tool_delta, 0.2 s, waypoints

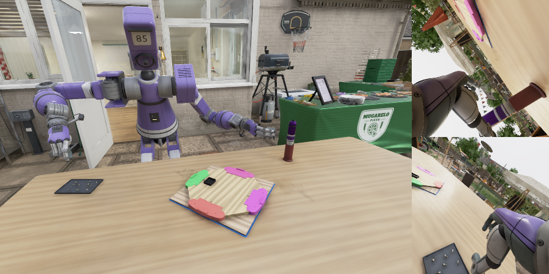R -538 325 644, 13 97 -21, 49 -25 -84, 37, tips 15 11 114, 15 83 114, 6 44 74, -10 40 66. L 320 321 870, 96 1 -29, 29 0 96, 96, tips 15 12 123, 21 -106 124, 4 -107 125, -12 -106 122. Base. Camera 464, -1 36 93, 100 3 0

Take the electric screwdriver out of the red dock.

R499499500501500501499t500500500m500500499r500500500 L500501502500500500500t500500500i500501500m500500500r499500500 B500499500
